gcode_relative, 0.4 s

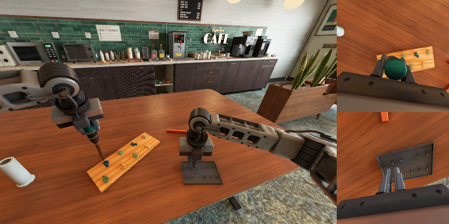R 401 -160 46, 0 1 -100, -19 -98 -1, 9. L 499 196 194, 38 13 -92, 34 -94 0, 33. Base. Head -10 31. Camera 129 -16 457, 85 -15 -51, -18 -98 0

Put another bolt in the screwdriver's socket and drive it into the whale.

T1 G91 G1 X-1.8 Y-1.0 Z-14.9 A-0.6 B-0.1 C-0.7 S9.3
T2 G91 G1 X0.0 Y0.0 Z0.0 A0.0 B0.0 C0.0 S22.5
